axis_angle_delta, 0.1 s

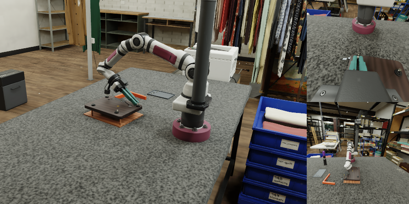R 312 -57 73, -81 7 -59, 9 100 0, 6. Camera -286 1144 587, 36 -86 -36, -92 -40 4

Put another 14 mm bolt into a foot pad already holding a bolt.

position: 0.0 0.0 -0.2; rotation: -0.29 -0.95 0.10 0.1; gripper: 1.2
